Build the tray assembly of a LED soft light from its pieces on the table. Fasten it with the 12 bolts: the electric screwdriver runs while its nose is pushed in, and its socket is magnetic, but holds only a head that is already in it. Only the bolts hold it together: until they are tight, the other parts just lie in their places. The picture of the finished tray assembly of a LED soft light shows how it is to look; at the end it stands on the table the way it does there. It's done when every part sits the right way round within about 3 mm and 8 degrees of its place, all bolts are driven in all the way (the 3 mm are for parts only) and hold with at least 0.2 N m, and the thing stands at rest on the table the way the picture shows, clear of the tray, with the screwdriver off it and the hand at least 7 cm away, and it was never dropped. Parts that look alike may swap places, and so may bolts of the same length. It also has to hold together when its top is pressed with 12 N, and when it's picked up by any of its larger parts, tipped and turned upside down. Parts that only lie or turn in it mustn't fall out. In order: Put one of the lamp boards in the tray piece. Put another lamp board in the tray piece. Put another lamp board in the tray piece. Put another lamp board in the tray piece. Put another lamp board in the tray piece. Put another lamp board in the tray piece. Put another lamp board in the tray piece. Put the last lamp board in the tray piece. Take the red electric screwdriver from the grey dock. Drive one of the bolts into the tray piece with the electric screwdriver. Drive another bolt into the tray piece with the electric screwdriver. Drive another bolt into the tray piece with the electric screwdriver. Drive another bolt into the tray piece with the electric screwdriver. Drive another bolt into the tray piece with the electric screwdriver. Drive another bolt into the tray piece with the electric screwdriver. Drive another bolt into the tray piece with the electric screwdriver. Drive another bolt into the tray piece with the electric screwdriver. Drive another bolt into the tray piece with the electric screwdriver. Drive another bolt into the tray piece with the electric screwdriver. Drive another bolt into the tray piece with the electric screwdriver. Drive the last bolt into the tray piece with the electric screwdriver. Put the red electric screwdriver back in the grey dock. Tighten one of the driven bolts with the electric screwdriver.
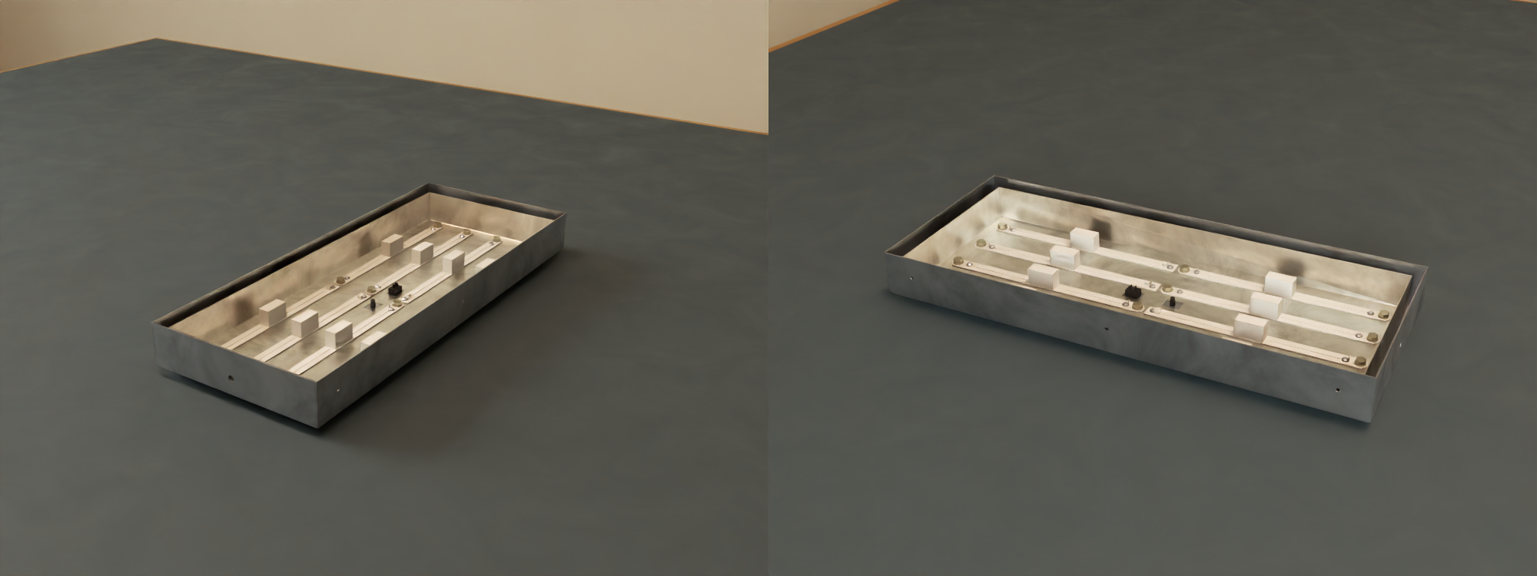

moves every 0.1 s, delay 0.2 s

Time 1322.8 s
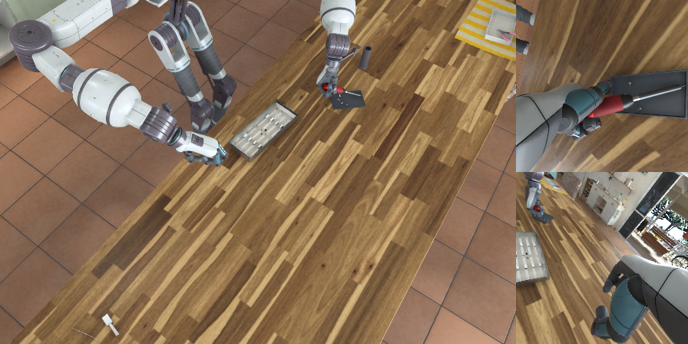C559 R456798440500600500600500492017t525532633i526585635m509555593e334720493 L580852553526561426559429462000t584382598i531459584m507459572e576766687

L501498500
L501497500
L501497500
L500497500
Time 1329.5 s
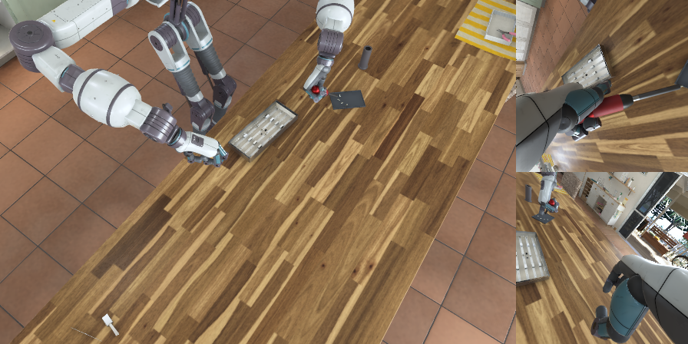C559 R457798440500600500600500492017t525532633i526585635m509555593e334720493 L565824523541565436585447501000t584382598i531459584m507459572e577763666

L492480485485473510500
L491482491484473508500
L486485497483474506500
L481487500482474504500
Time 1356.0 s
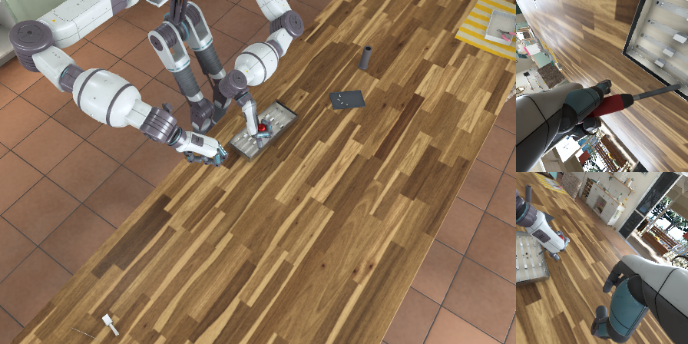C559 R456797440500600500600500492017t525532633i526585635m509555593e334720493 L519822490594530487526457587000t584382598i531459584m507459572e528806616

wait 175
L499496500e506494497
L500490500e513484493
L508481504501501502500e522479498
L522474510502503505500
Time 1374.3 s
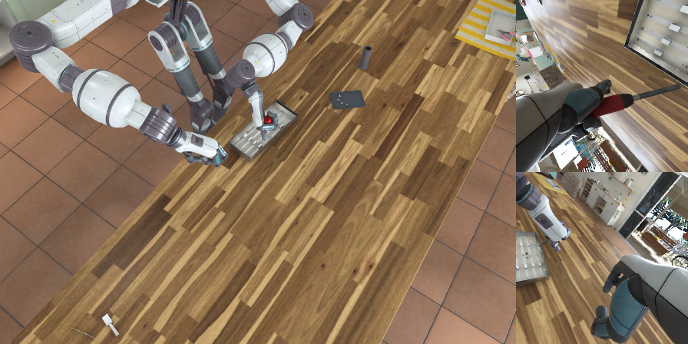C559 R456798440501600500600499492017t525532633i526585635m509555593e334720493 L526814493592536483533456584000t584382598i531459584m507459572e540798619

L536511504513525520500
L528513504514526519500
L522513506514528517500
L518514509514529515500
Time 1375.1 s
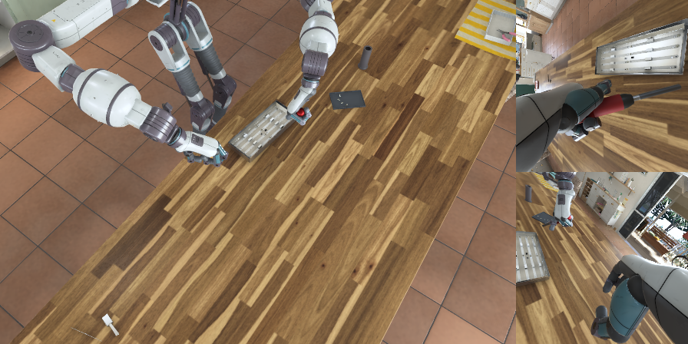C559 R456798440500600500600500492017t525532633i526585635m509555593e333720493 L549824499542580456591463521000t584382598i531459584m507459572e560782634

L501517533513532504500
L501518539513532502500
L504520544512531499500
L508523548511529497500e508493509
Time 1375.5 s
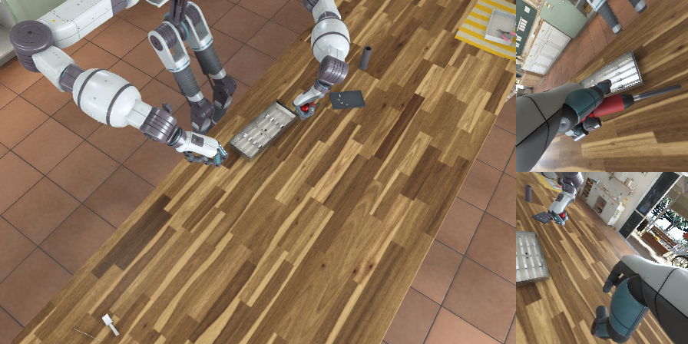C559 R456798440500600500600500492017t525532633i526585635m509555593e334720493 L549831510515590458592472473000t584382598i531459584m507459572e561778631

L512527546509524496500
L516530540507518496500
L514531530505512497500
L510529518503506498500
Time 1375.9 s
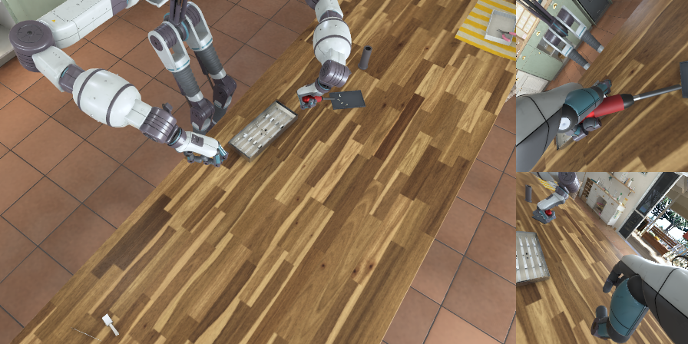C559 R456798440500600500600500492017t525532633i526585635m509555593e334720493 L552841529503594466572475436000t584382598i531459584m507459572e564776636

L504521508502502499500
L501514503
L500506500
hold
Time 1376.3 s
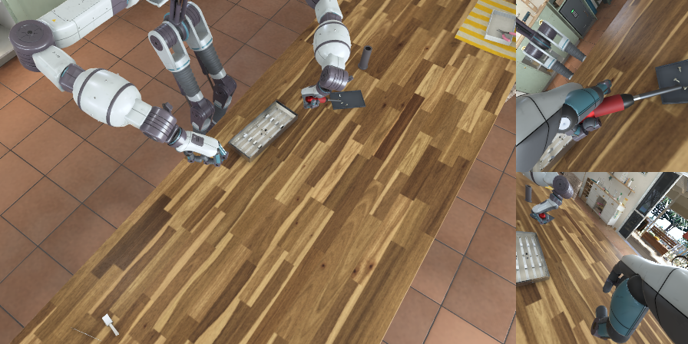C559 R457798441500600500600500492017t525532633i526585635m509555593e334720493 L556853537501595469564476427000t584382598i531459584m507459572e564780640

hold
hold
L500499501501500499500
hold
hold
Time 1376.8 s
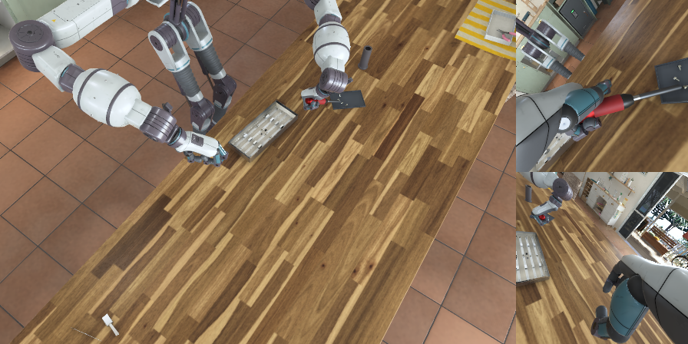C559 R456797440500600500600500492017t525532633i526585635m509555593e334720493 L556854537502595470564476427000t584382598i531459584m507459572e563780640

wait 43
L500500500
L500502500
L501504500
L502506501
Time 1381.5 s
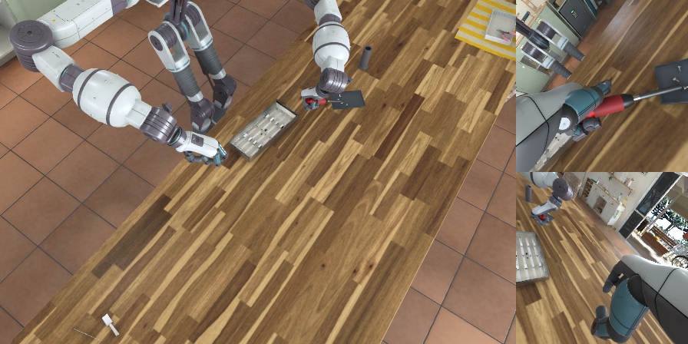C559 R456798440500600500600500492017t525532633i526585635m509555593e334720493 L556855537502595470564476427000t584382598i531459584m507459572e563780639

L503506501500500499500
L503504502
L503501502
L503500502
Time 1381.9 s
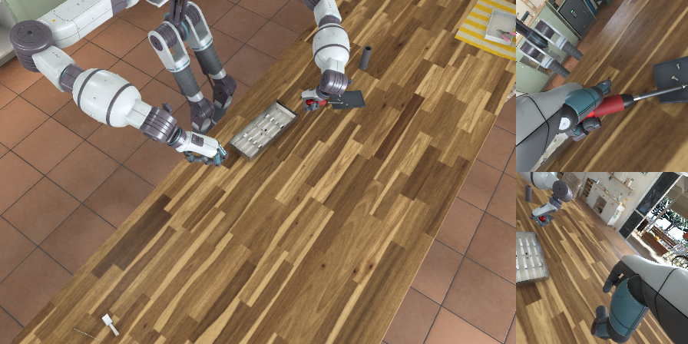C559 R456798440500600500600500492017t525532633i526585635m509555593e334720493 L557857538502595470564476427000t584382598i531459584m507459572e563781639

L503501502
L504501502
L504501502
L504500502
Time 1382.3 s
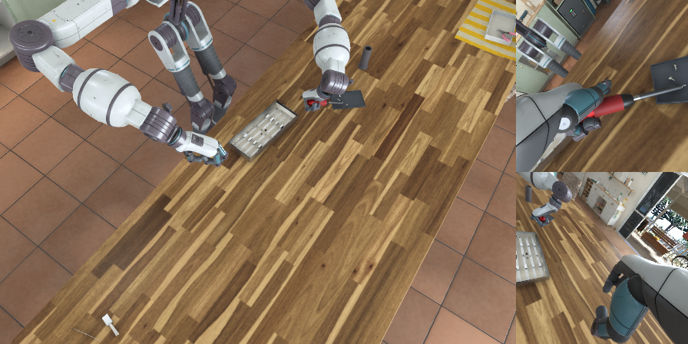C559 R456797440500600500600500492017t525532633i526585635m509555593e334720493 L558858538503595470564475427000t584382598i531459584m507459572e563781640

L504500502
L504499503
L506499504
L507500504
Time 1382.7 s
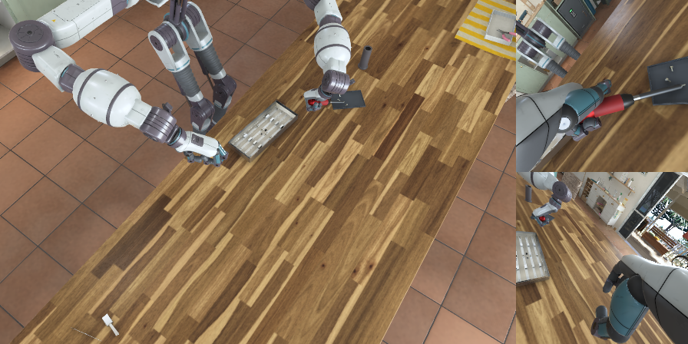C559 R456798440500600500600500492017t525532633i526585635m509555593e334720493 L560858539503595470564475427000t584382598i531459584m507459572e563781641

L508500504e503496504
L508500505
L509499505
L508499505500500501500
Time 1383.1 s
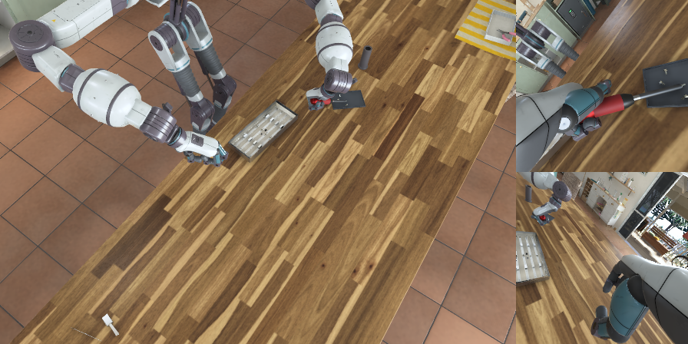C559 R456798440500600500600500492017t525532633i526585635m509555593e334720493 L562859541503595470564475427000t584382598i531459584m507459572e564781642

L508499504
L508499504
L508499504
L508499504
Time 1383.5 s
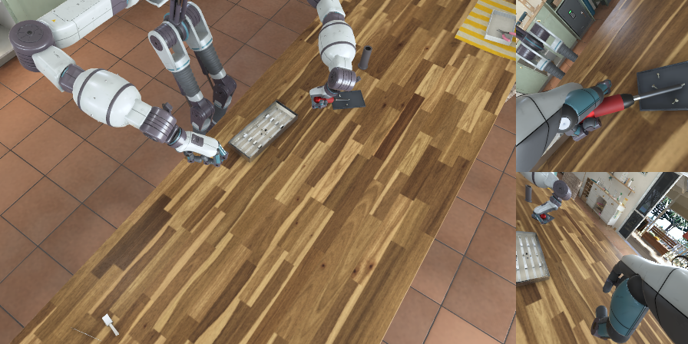C559 R456798440500600500600500492017t525532633i526585635m509555593e334720493 L566858543503595470564475427000t584382598i531459584m507459572e565780644

L508500504
L508499504
L509499505
L509499504
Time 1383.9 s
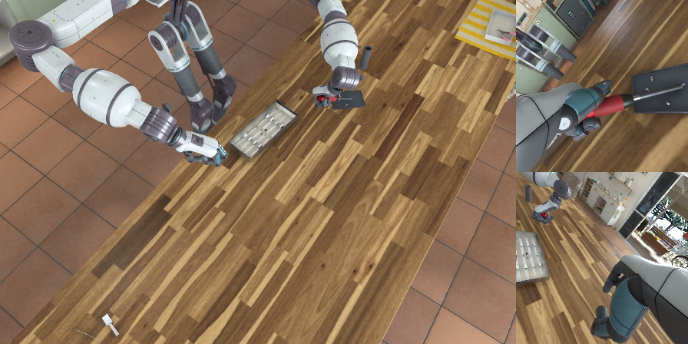C559 R456798440500600500600500492017t525532633i526585635m509555593e334720493 L569858544503595470564475427000t584382598i531459584m507459572e566779645

L508500504
L507500505
L507500505
L508499505
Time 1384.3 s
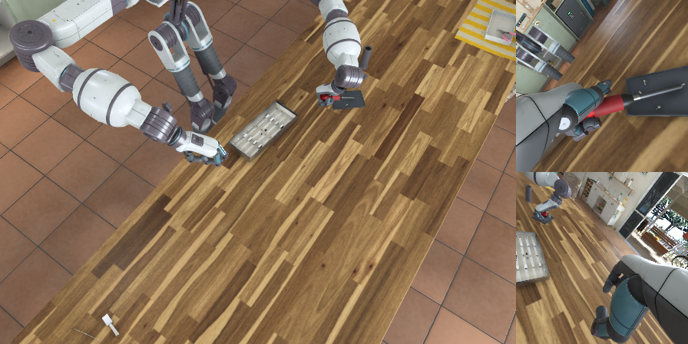C559 R456798440500600500600500492017t525532633i526585635m509555593e334720493 L573858546503595470564475427000t584382598i531459584m507459572e566779646

L508499504
L508500505
L507500504
L506499503
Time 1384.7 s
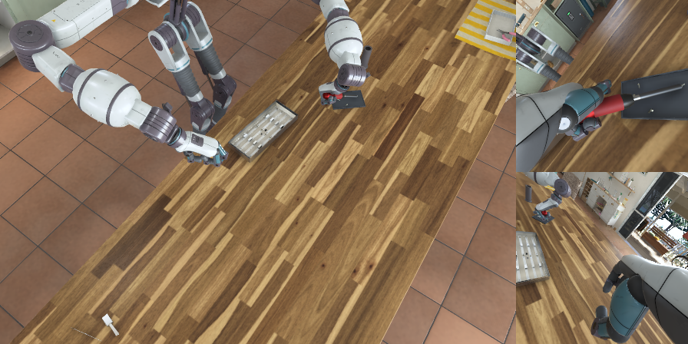C559 R456798440500600500600500492017t525532633i526585635m509555593e334720493 L576858548503595470564475427000t584382598i531459584m507459572e567778647

L503499501
hold
hold
hold
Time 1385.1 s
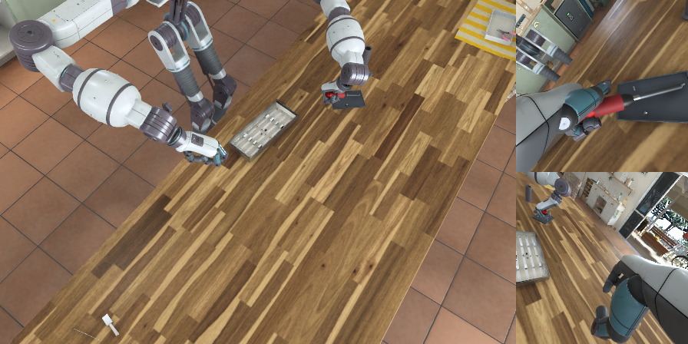C559 R456798440500600500600500492017t525532633i526585635m509555593e334720493 L578858549503595470564475427000t584382598i531459584m507459572e567778648

hold
hold
hold
hold
hold
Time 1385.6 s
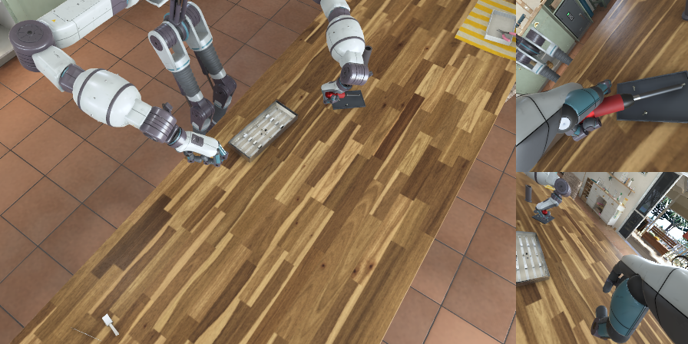C559 R456798440500600500600500492017t525532633i526585635m509555593e334720493 L578858549503595470564475427000t584382598i531459584m507459572e567778648

hold
hold
hold
hold
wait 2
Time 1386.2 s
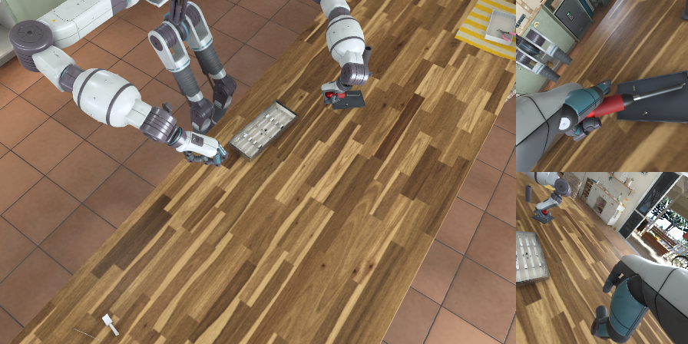C559 R456798440500600500600500492017t525532633i526585635m509555593e334720493 L578858549503595470564475427000t584382598i531459584m507459572e567778648

hold
hold
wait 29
L502499501
L503499501
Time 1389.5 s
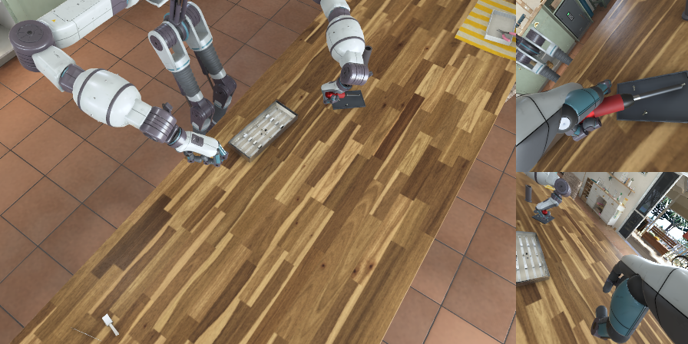C559 R456798440500600500600500492017t525532633i526585635m509555593e334720493 L578858549503595470564475427000t584382598i531459584m507459572e567778648

L504499502
L503499502
L503499502
L502499501
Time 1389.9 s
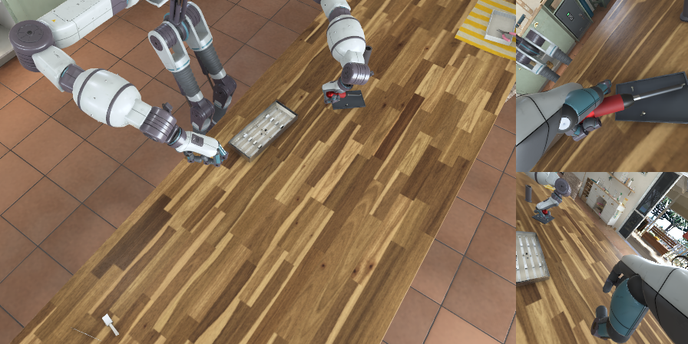C559 R456798440500600500600500492017t525532633i526585635m509555593e334720493 L580858550503595470564475427000t584382598i531459584m507459572e568778648

hold
L501499501
hold
L502498501
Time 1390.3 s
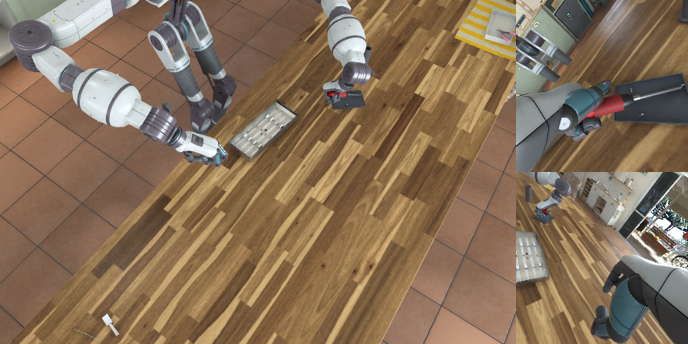C559 R456798440500600500600500492017t525532633i526585635m509555593e333720493 L580858550503595470564475427000t584382598i531459584m507459572e568778649

hold
L501497500
L500497500
L499495499e502495500
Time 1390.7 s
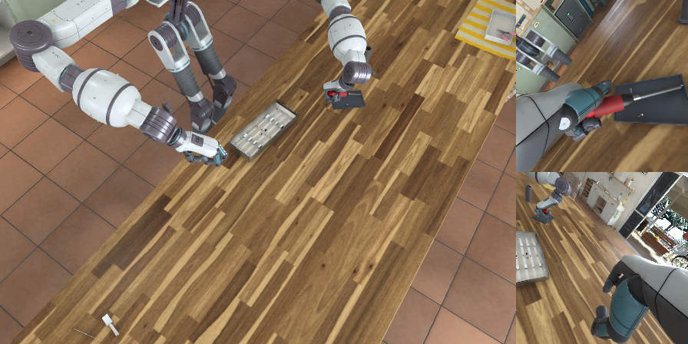C559 R456797440500600500600500492017t525532633i526585635m509555593e333720493 L581858550503595470564476427000t584382598i531459584m507459572e568778649

L498494499
L496491498
L495490498
L495490497
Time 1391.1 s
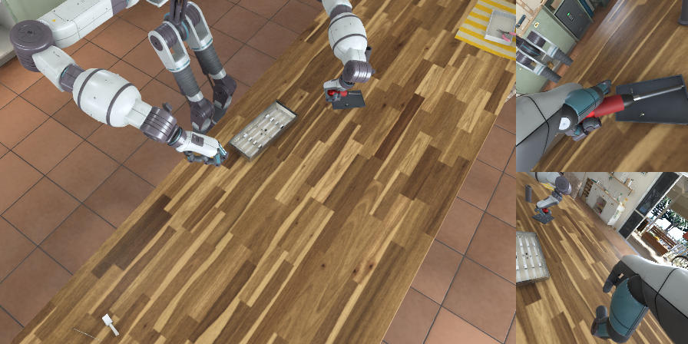C559 R457797440500600500600500492017t525532633i526585635m509555593e334720493 L580856550502595470564475427000t584382598i531459584m507459572e569776649

L496493498
L496497499
L498498500
hold
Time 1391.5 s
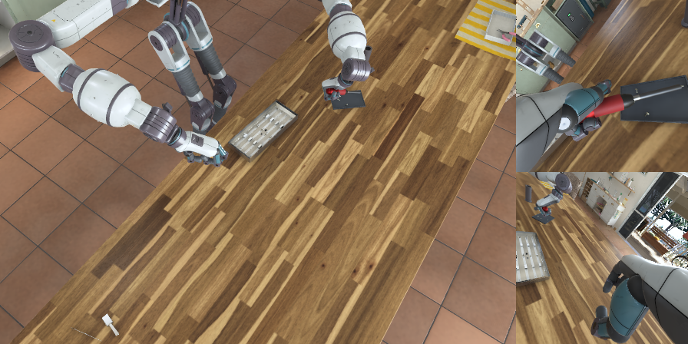C559 R456798440500600500600500492017t525532633i526585635m509555593e334720493 L578853549502595470564475427000t584382598i531459584m507459572e569775649

hold
hold
hold
hold
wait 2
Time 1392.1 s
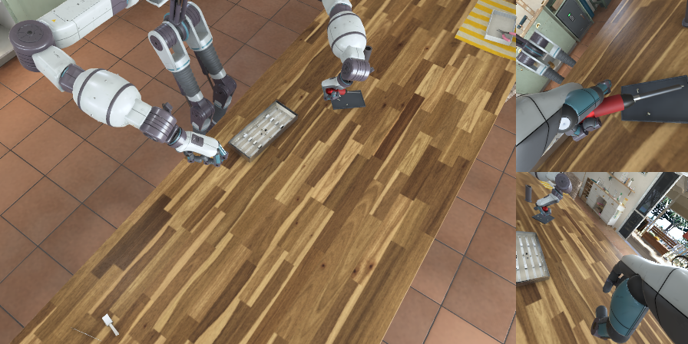C559 R456798440500600500600500492017t525532633i526585635m509555593e334720493 L578852549502595470564475427000t584382598i531459584m507459572e569775649

hold
hold
hold
hold
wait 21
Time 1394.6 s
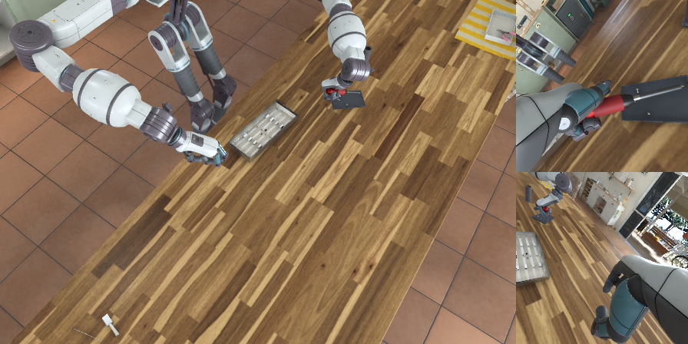C559 R456798440500600500600500492017t525532633i526585635m509555593e334720493 L578853549502595470564475427000t584382598i531459584m507459572e569775649

hold
hold
hold
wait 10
L500497500
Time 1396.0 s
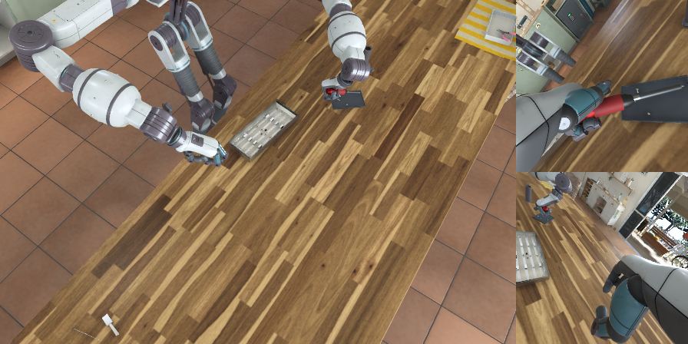C559 R456798440500600500600500492017t525532633i526585635m509555593e334720493 L578853549502595470564475427000t584382598i531459584m507459572e569775649

L498492499
L493486496
L483479490500498499500
L473477481500496499500
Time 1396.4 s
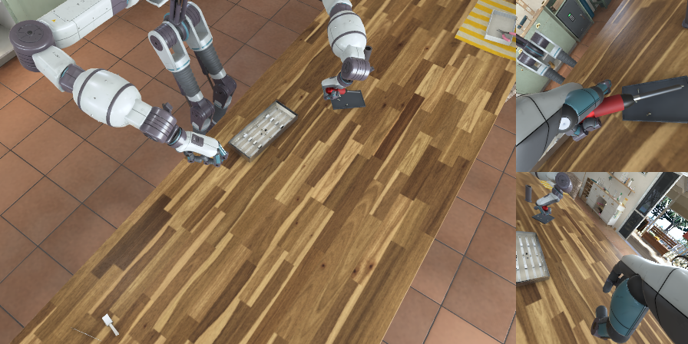C559 R457798440500600500600500492017t525532633i526585635m509555593e334720493 L577851549502595470564475427000t584382598i531459584m507459572e569775649

L466479473499494499500e496497483
L463484467499491499500
L466487464498488499500
L469489462497485499500
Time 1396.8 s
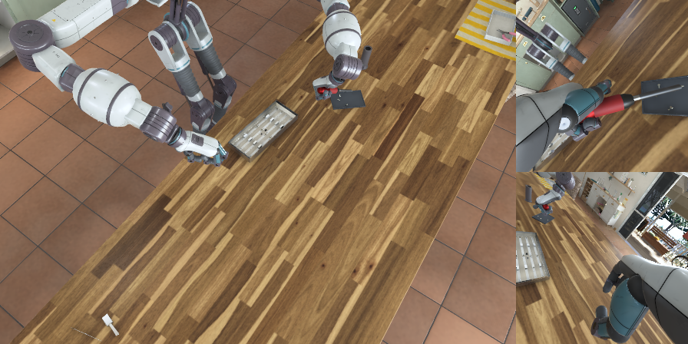C559 R456797441500600500600500492017t525532633i526585635m509555593e334720493 L566842540506595469568474432000t584382598i531459584m507459572e568774645

L473490462496482499500e491503481
L476489461494479499500
L480487462493478499500
L483486464492477500500
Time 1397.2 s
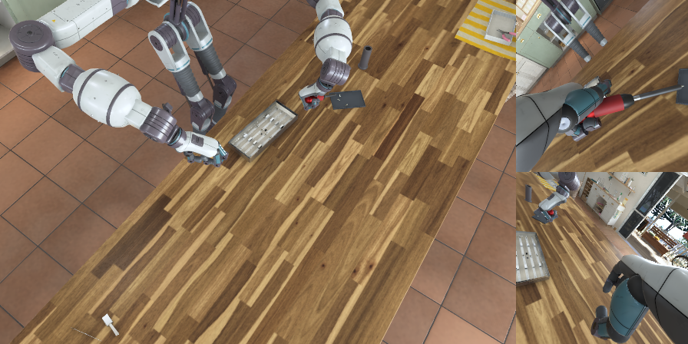C559 R456798440500600500600500492017t525532633i526585635m509555593e334720493 L554838524515593467582470451000t584382598i531459584m507459572e564776636

L485487466491477500500
L485487469490477500500
L485485474489478500500
L486483478488477499500e499507507
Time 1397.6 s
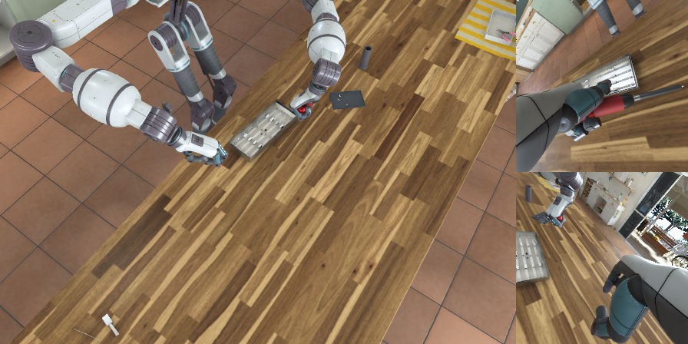C559 R456798440500600500600500492017t525532633i526585635m509555593e334720493 L547833509527589464593466484000t584382598i531459584m507459572e561778630

L486482482487477499500
L485482487485477499500
L483481492484477499500
L481479496483477498500
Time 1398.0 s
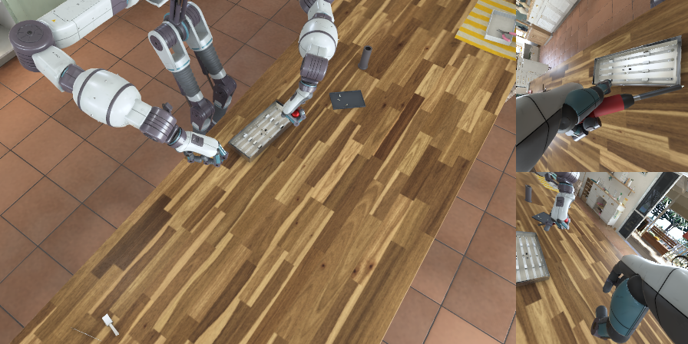C559 R456797440500600500600500492017t525532633i526585635m509555593e334720493 L542826499541583461591465521000t584382598i531459584m507459572e559781631

L478479500482477497500
L475481505480476495500
L471482510479476494500
L466482513478477493500
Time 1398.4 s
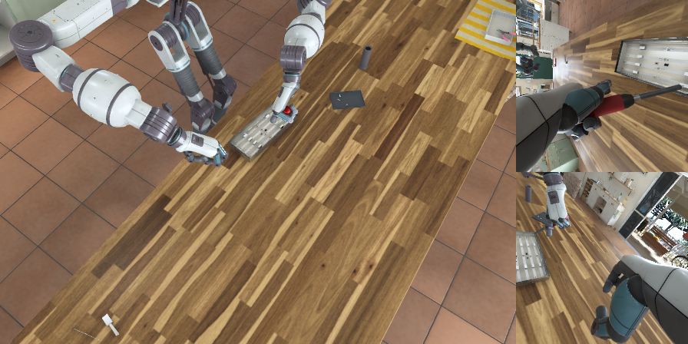C559 R457798440500600500600500492017t525532633i526585635m509555593e334720493 L534817498557572459577472558000t584382598i531459584m507459572e557789636

L461484514479478492500
L455488513480479492500
L451492510482481491500
L448496506485484492500
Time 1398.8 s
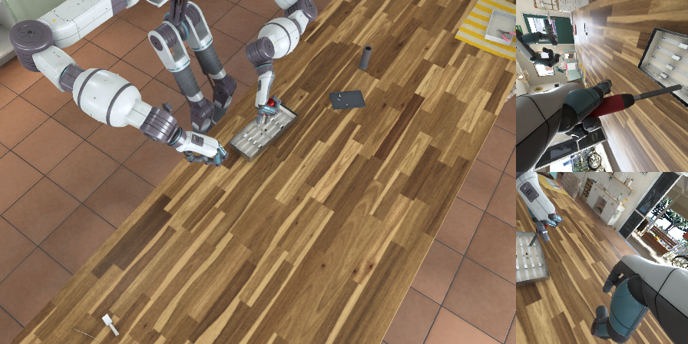C559 R457797441500600500600500492017t525532633i526585635m509555593e334720493 L521810503575554462551488585000t584383598i531459584m507459572e544806640

L448500500488488493500
L451506495491491494500
L458513492495495496500
L469519492498498498500
